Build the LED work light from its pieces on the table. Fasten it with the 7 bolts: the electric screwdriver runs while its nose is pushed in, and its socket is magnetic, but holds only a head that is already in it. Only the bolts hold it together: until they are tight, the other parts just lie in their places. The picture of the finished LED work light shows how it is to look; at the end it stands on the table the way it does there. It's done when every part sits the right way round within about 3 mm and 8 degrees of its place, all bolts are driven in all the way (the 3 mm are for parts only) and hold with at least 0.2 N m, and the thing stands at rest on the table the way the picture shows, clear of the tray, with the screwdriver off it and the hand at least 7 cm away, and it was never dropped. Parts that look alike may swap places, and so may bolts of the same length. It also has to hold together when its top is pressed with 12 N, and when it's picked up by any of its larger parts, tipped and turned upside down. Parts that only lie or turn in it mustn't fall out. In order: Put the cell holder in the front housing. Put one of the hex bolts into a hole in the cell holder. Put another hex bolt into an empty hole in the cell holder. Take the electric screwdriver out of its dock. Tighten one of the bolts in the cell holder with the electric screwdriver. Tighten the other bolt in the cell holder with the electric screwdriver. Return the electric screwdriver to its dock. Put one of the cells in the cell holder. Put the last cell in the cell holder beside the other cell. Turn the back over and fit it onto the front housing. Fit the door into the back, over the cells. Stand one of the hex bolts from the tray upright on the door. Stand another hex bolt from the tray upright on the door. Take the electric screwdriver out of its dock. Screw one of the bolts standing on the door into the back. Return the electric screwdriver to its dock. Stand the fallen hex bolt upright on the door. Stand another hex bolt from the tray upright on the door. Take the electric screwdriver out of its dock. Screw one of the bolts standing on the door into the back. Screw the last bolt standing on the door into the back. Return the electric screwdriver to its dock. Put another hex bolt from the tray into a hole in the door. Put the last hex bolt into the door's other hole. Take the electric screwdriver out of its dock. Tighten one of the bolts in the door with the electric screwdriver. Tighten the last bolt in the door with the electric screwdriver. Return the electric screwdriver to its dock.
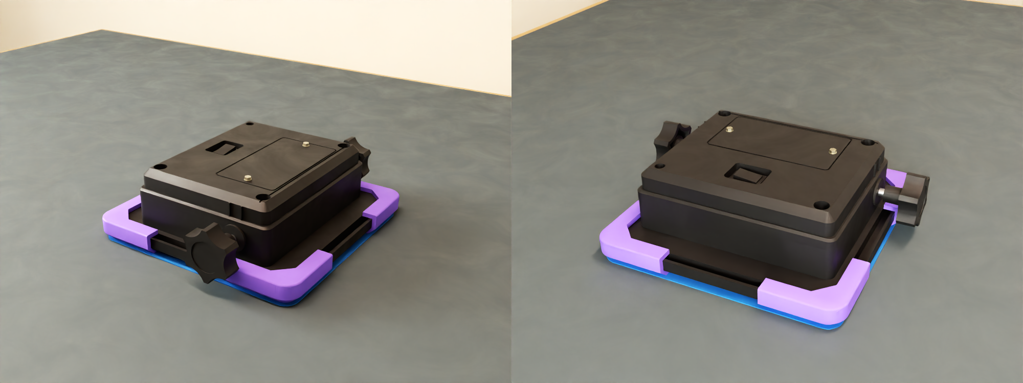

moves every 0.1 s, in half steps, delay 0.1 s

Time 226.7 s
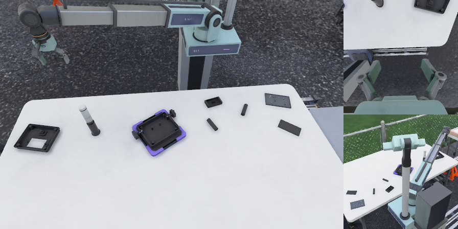C553 R363656441500600501401500490096e383605453

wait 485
B500495500
B500486500
B500475500
B500465500
B500456500
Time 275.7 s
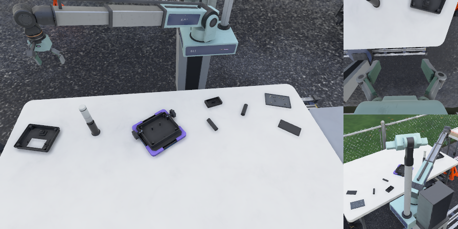C553 R354656440500600501401500490096e374605452

B500449500
B500442500
B500437500
B500433500
B500431500
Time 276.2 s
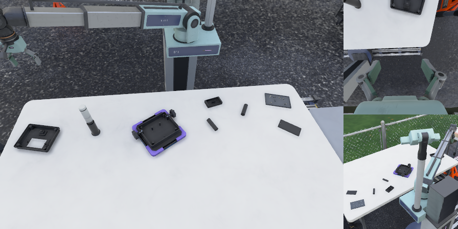C553 R319656436500600501401500490096e343605449

B500430500
B500430499
B500432499
B500437500
B500442500
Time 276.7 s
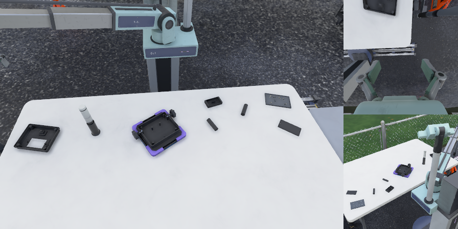C553 R283656433500600501401500490096e307605446

B500449500
B500457500
B500466500
B500475500
B500485500
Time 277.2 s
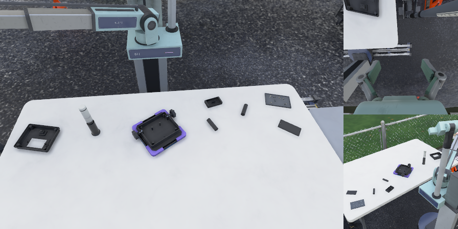C553 R265656431500600501401500490096e286605444

hold
hold
hold
hold
hold
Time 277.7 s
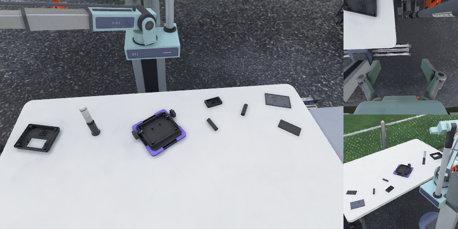C553 R264656431500600501401500490096e285605444

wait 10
R500496500
R500484500
R500468500
R500450500
R500434500e500434500
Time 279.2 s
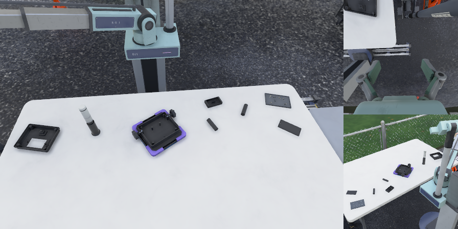C553 R264652431500600501401500490096e285602444

R500424500e500420500
R500418500e500412500
R500422500e500414500
R500426500e500418500
R500434500e501426502
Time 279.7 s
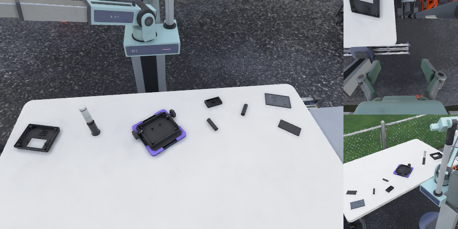C553 R264636431500600501401500490096e284586443

R500448500e501440502
R500468500e501458502
hold
R500496500
hold
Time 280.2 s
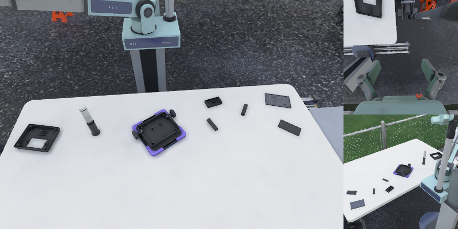C553 R264629431500600500401500490096e285579444

hold
hold
hold
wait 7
R504502500
R522506500500498500500
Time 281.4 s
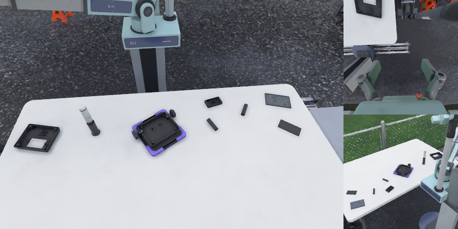C553 R264629431500600501401500490096e285579444

R549512501500496500500
R583518502500494500500
R610524503500492500500
R628526503500492500500
R637526499500490500500
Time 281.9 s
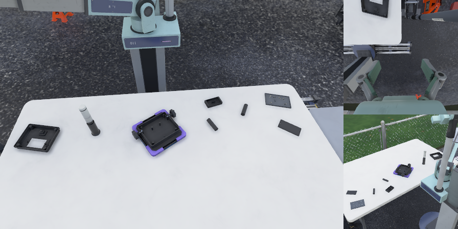C553 R281632431500600501401500486096e301582445

R640526496498488501500
R639524494498486501500
R640522491498486501500
R642520490500486500500
R642518490500486500500
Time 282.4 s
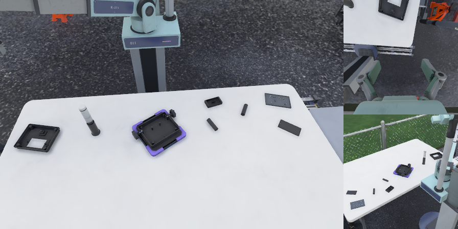C553 R313638429498600500403498476096e329588445

R641516488498484501496
R641514488498482501500
R640514487498482501494
R642516486498482501500
R642516486498480501497
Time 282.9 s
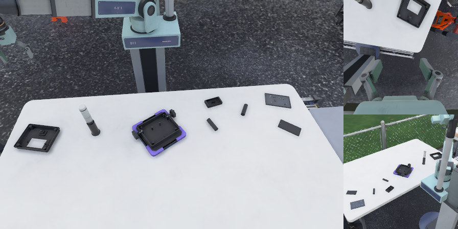C553 R339641427497600499406497465090e357591445

R642516486498480501500
R640516487500478500500
R640516487499478498500
R642516486499476498496
R641516488497476499500
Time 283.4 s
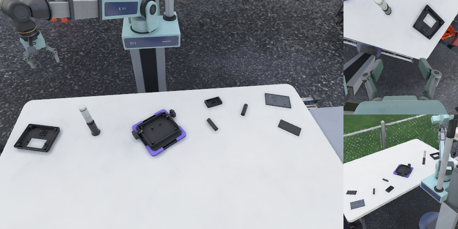C553 R371644423497600497414496449083e383595445

R641516488498476501500
R642516490500474500500
R642516490499474498496
R642518492499472498500
R641518495499472498500
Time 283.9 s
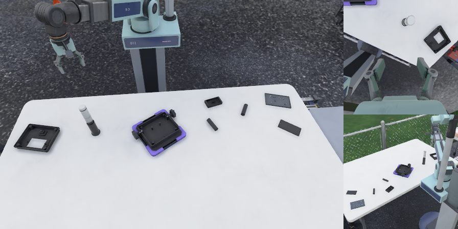C553 R398647421497600496423495436079e409599445

R642518496501470497500
R642518496502470499496
R641518497502470499500
R640520500502470499500
R641520504501470497500
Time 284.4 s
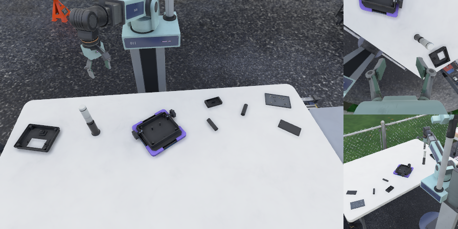C553 R427651420498600497439496421075e433602445

R640522506501468497496
R641520508501468497500
R640520511499468498497
R638520512497468499500
R637522514495468498500
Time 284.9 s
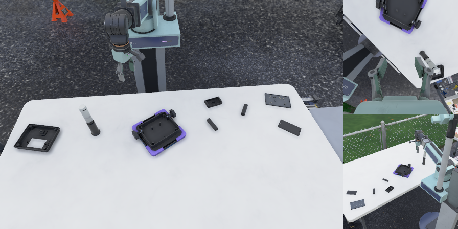C553 R456656422499600497458496409068e456606448

R637524514492468497500
R637526517491470495500
R636526521491470495500
R637528523491470495500
R638530525491470495500
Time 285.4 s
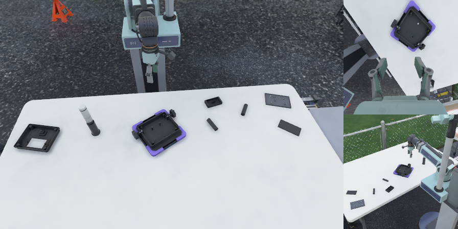C553 R485661425501600491479491403068e478611454

R637534528491470495500
R636538530494470496500
R634540531494472496500
R634542534496472495500
R632546535496472495500
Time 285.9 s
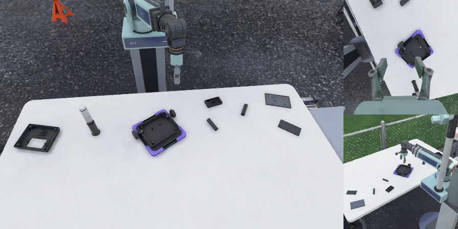C553 R516670432506599487502486401068e498617461

R627552539497474495500
R625558538497474495500
R619564541498476496500
R616570540498476496500
R611578542501478497500
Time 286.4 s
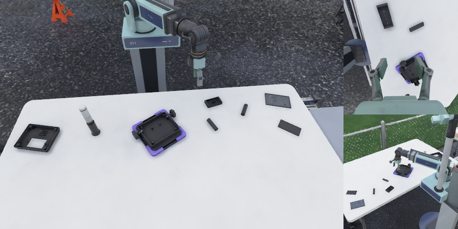C553 R538681439510599486518485403068e517627467

R604586541502480499500
R592596540505482502500
R582606538506484504500
R571616533508488507500
R558622528509490509500
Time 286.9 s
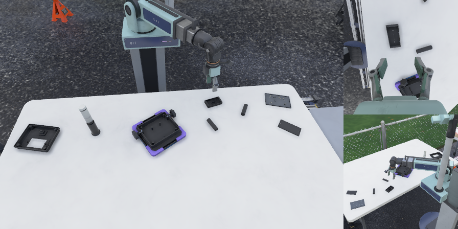C553 R559704448508599491531489406068e534643470

R542626524511492510500
R531624518512494512500
R518612514511496510500
R511592508509498509500
R503558505505498506500
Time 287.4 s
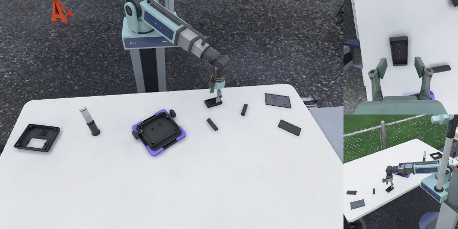C553 R564726451502600498535497406068e545663468

hold
R500508500
hold
hold
hold
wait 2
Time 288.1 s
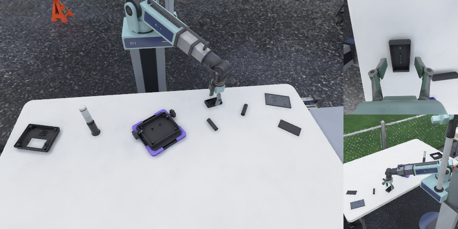C553 R564729451500600499535499406068e546666467

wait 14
R500502500
R498514501
R498526501
R498532501
R499526498
R502516499
R500508500
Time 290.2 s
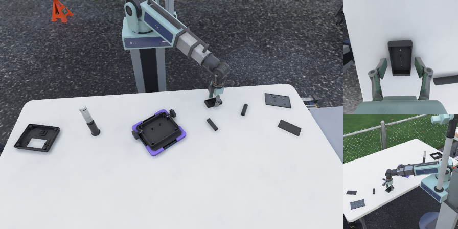C553 R564734451500600499535499406068e546670467

hold
R500500500500500500472
hold
hold
hold
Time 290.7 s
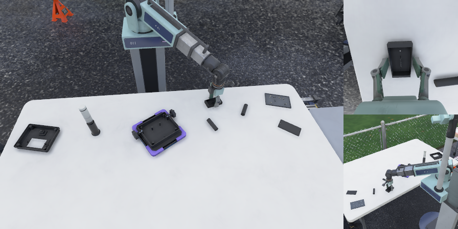C553 R564734451500600499535499406050e546670467

hold
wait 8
R500496500
R497476499
R494452496498500496500
R475426485495498494500
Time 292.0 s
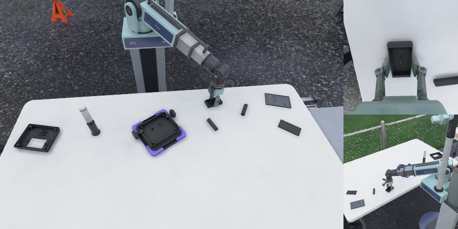C553 R564731451500600499535499406050e545668467

R455414471494496492500
R428418457492492493500
R410430445494490496500
R396444439493490499500
R389456435494490501500
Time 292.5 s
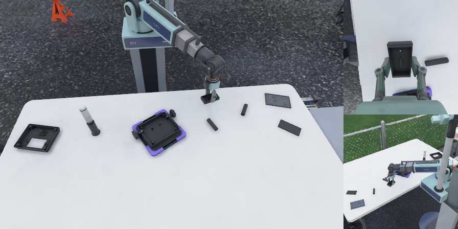C553 R550716443505600495540493409050e530655463

R389464433494490501500
R386470433496490502500
R386474433497490504500
R383478432498490505500
R383484432498490505500
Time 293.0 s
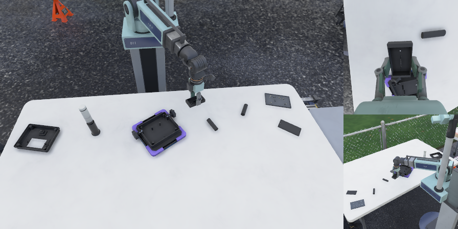C553 R528710430505600493546491412050e510649454

R381488432498490505500
R381492432500490504500
R381494432500490504500
R382498430503490505500
R382504430503490505500
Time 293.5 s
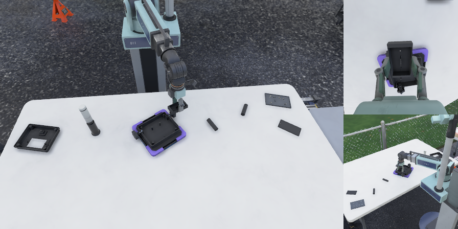C553 R501707415503600493553493416050e491648442

R383512432504488505500
R390526437506488504500
R412546451507490506500
R442564466507494506500
R469568482
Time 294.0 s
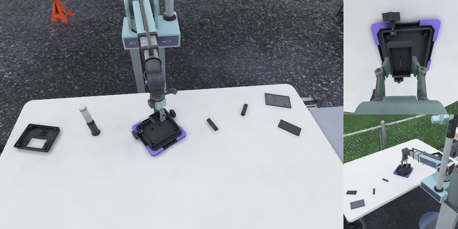C553 R481714403501600498559498420050e476653429

R487556491
R496536497
hold
hold
hold
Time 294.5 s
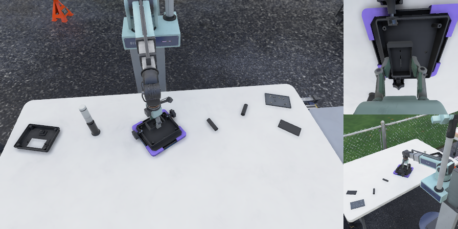C553 R479721402500600499560499420050e475660427

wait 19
R500504500501500497500
R501510502502500495500
R501512502
hold
hold
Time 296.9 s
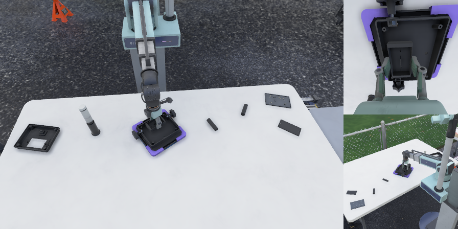C553 R479723402502600500560499420050e474661427

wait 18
R500502500
R500504500
hold
R500504500
hold
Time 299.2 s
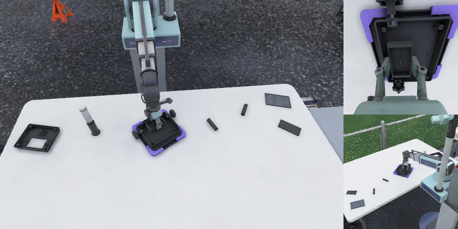C553 R479723402502600500560499420050e474661427

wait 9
R500502500500500500515
R500502500500500500508
hold
hold
hold
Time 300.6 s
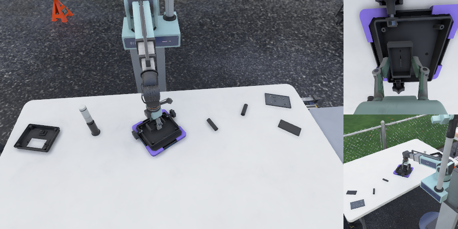C553 R479724402502600499560499420058e474662427

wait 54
R500482500
R500458500
R508428503499502498500
R518406505500508496500
R549412514502518490500
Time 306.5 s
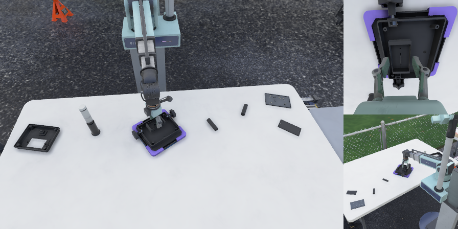C553 R480716403502600499559498419058e475653427

R585432526504532485497
R617460535509542482500
R633476538516548482491
R636486539520550482500
R638490538523550483494
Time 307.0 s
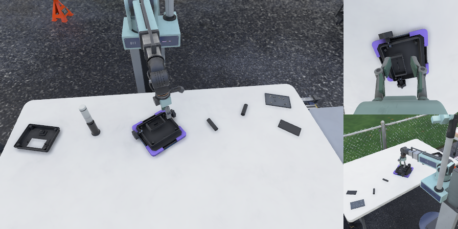C553 R499705408512599503537498407049e488646431

R639494540526550485500
R639496540530550488495
R638500538532548489500
R636500539535548490494
R636502539537546494500
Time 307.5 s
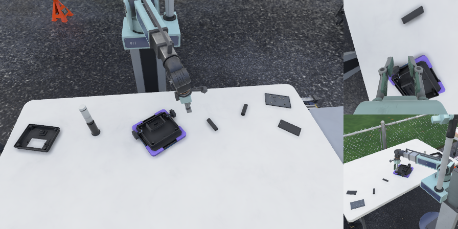C553 R528703416524596514503514401032e506647430

R636504539539546497494
R636506539540546501500
R636508539542544504494
R636508539543544506500
R636508539545542510494
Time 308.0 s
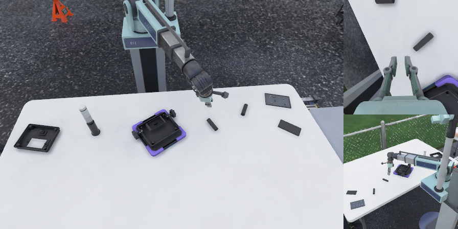C553 R556704424532590531471540413019e527651427

R634508540545542512500
R633510541547540515500
R633512541546540518500
R634514540547540520500
R634514540547538524500
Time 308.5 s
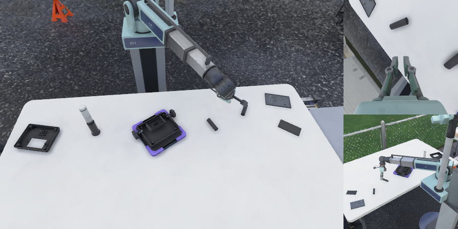C553 R584706432535580548444559442014e551658424

R634514540548536526503
R633516538548534530503
R633520538549534532503
R632522539548532535495
R632524539546530536500
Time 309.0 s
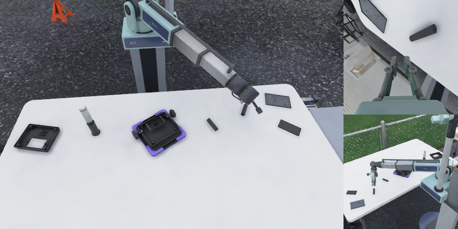C553 R612710440534568565421558480017e578668421

R631528537545528538500
R632532539546528540500
R629536538546526545500
R625542535546524545500
R619550532542520546500
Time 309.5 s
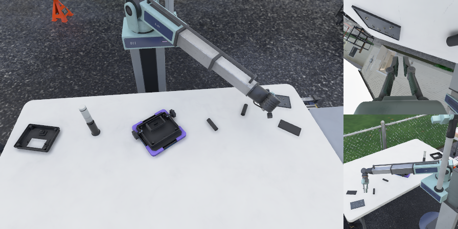C553 R642717449530552580406530515012e606681419

R611560529539518544500
R589564524531514538500
R561568517525510528500
R534550510515506517500
R513530505
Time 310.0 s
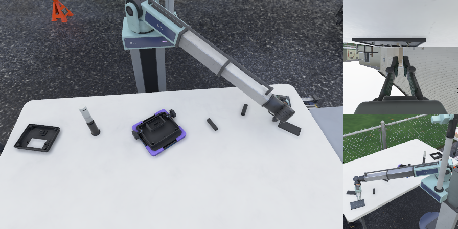C553 R658729453526541587404503528012e625699418

hold
hold
hold
hold
hold
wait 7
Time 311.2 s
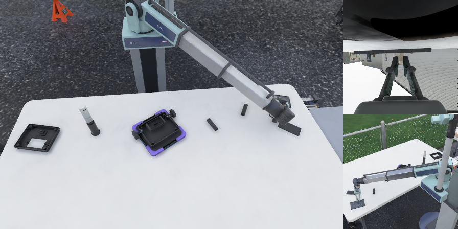C553 R659731453526540588404500528012e625701418

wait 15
R501506502
R501514502
R500522504500498500500
R499520503
hold
R500506500
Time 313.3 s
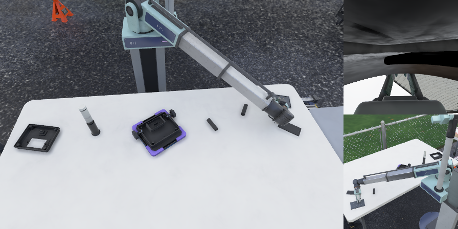C553 R659734454525540588404500528012e626703418

hold
hold
hold
hold
R500500500500500500494
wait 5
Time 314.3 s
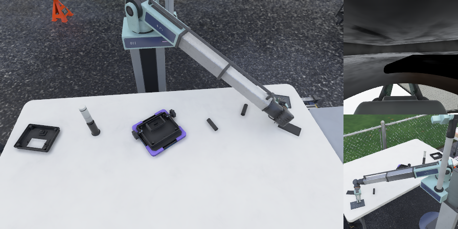C553 R659734454525540588404500528006e626704418

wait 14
R500492500
R498470501
R488444497497500499500
R464422490490504498500
R435416480484506499500
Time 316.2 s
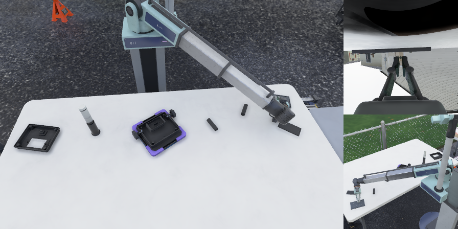C553 R658727453526542587404501528006e624696418

R407422471479508501500
R388434465475510503500
R376448464473510504500
R371456462472512507500
R367464462473512508500
